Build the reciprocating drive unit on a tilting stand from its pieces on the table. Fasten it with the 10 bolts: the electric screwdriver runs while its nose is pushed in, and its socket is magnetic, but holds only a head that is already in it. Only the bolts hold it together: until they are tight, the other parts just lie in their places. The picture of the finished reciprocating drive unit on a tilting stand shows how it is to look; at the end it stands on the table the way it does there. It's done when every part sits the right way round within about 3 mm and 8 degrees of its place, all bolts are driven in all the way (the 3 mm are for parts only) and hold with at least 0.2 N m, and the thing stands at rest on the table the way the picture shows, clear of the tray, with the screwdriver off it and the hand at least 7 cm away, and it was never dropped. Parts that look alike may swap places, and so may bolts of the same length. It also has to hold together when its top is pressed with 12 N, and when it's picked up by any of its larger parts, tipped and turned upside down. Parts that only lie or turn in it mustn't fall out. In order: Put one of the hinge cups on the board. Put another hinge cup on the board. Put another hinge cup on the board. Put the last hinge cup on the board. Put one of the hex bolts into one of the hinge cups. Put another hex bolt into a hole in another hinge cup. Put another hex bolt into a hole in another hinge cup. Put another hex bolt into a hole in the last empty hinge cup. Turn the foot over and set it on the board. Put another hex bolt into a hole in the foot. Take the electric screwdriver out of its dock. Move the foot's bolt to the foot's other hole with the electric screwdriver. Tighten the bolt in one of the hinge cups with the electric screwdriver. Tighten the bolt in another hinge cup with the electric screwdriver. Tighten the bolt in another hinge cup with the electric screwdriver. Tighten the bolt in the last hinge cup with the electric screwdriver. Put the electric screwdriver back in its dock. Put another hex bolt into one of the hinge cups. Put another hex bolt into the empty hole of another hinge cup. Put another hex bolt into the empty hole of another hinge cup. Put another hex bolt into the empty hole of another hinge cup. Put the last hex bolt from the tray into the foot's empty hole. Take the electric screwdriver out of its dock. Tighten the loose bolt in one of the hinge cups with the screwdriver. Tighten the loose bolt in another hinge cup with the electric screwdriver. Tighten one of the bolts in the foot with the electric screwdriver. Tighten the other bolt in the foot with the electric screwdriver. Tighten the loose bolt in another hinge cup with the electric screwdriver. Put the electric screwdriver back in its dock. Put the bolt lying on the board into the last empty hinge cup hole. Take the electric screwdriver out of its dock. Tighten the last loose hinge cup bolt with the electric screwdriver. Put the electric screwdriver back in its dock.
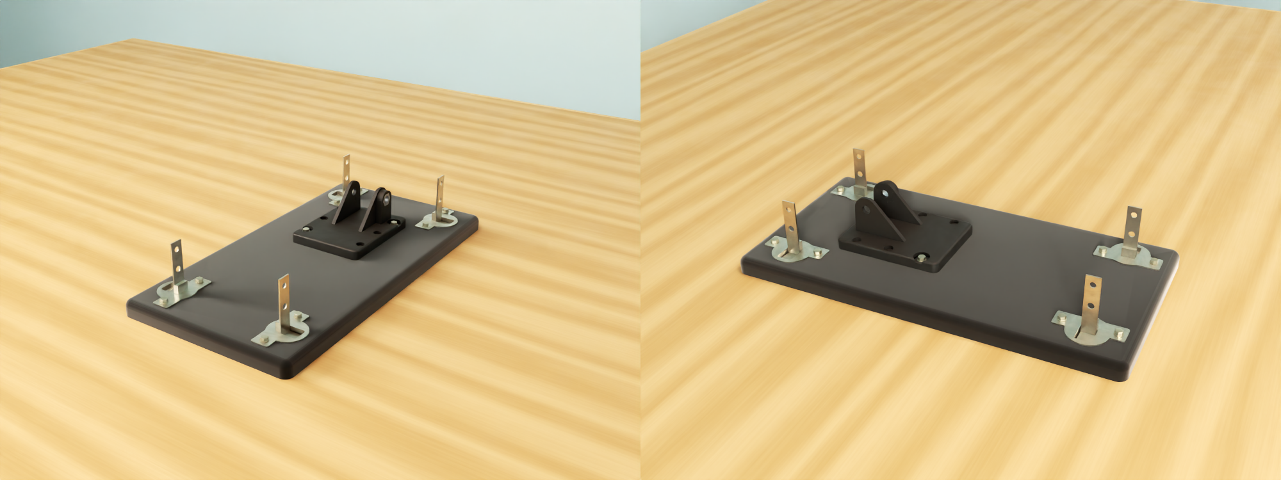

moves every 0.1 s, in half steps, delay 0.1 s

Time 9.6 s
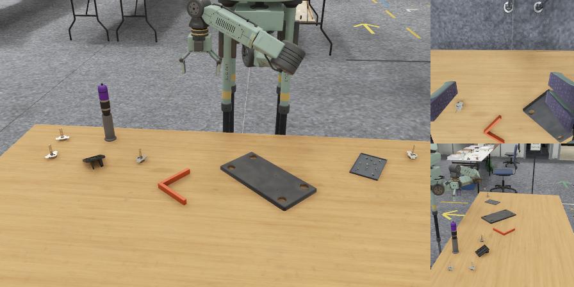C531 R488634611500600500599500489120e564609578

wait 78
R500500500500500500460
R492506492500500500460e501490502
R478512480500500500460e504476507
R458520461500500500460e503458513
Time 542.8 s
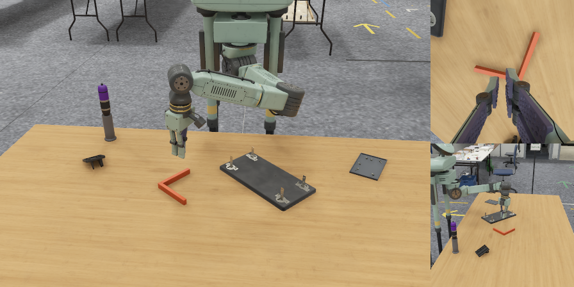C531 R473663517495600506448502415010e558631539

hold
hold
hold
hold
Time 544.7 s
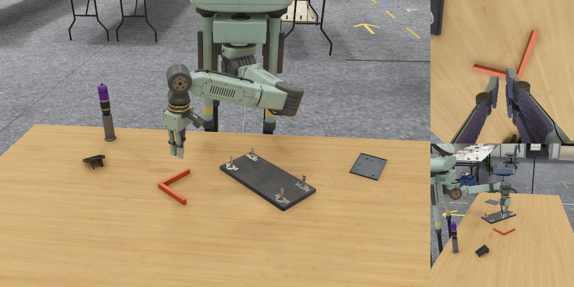C531 R469663518495600506448502415022e557628539

R426498533499502498540e451438488
R411498544499502498540
R406500547498500500540e422478483
R404498546498500500540
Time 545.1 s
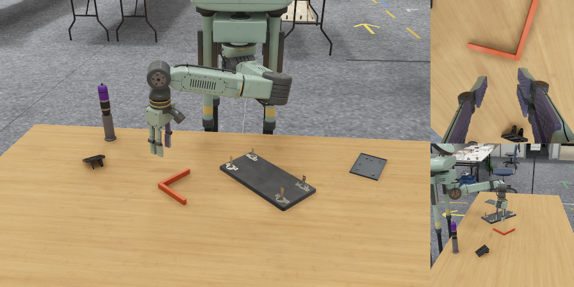C531 R454663526496600505447502415054e544619536

R404500548498502500540
R400500547498502500537e405488491
R396502545498502500500
R397498541498502500500
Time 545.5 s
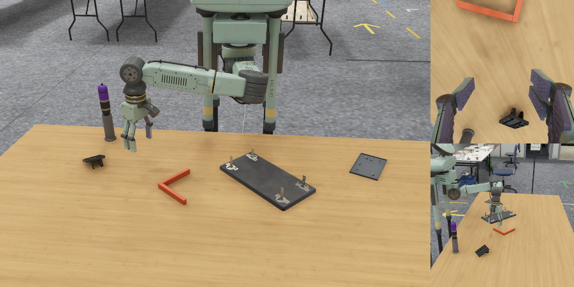C531 R434663536497600504446502416089e524617534

R399498541496502499500e399488508
R401498544
R402498548498502500500
R400500547498502500500e396494528
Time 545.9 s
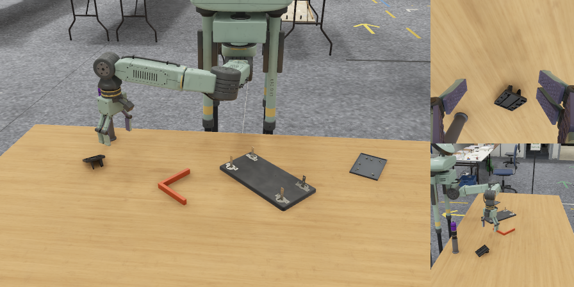C531 R411663546499600502445502417100e503615537

R400498545496502499500
R409496542
R418498540498502500500e416496539
R438502528
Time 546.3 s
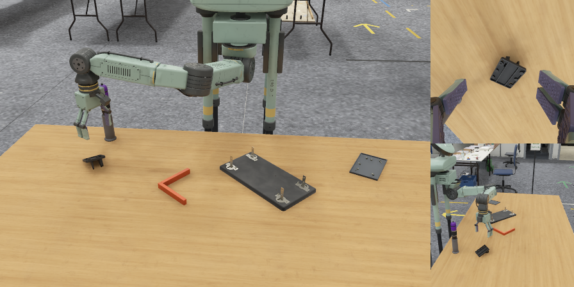C531 R392662555501600501444501417100e483614545

R463502516
R484500504
hold
hold
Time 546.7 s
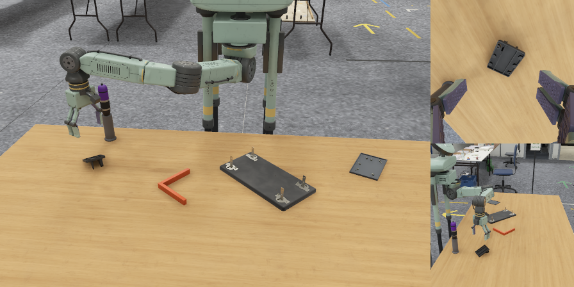C531 R389662556500600500444500417100e478614548

hold
hold
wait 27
R500502500500498500484
R500504500498488500500
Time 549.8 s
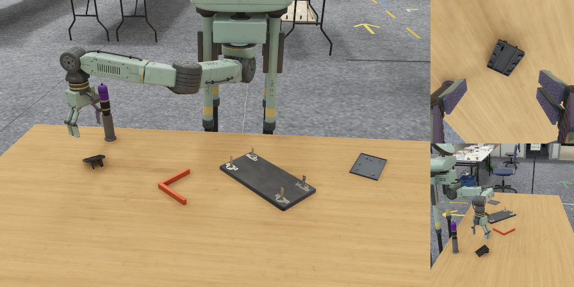C531 R389663556500600500445500417094e478614548

R500506502496476499500
R500510502495458497500
R500512502493446496500e492492506
R500516502492436498500
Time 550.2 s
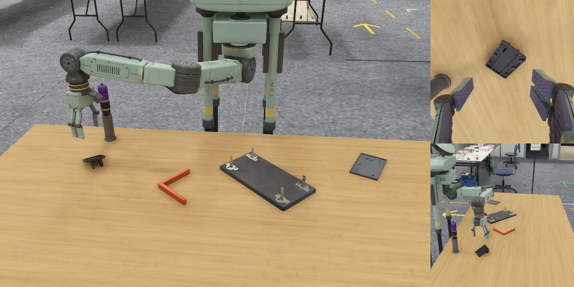C531 R389665556502600497469498405084e477614549

R500516502492434500500
R500518502490432500500e492496508
R500516502490434500500
R498514501489434501500
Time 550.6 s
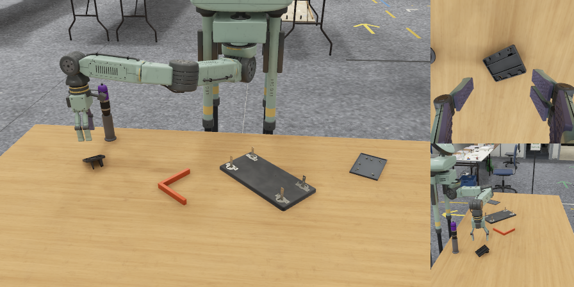C531 R389668557505599491520491402084e476613550

R500516500489432503500e490494508
R500518502489432503500
R500516502487434503500
R498516501486434505500
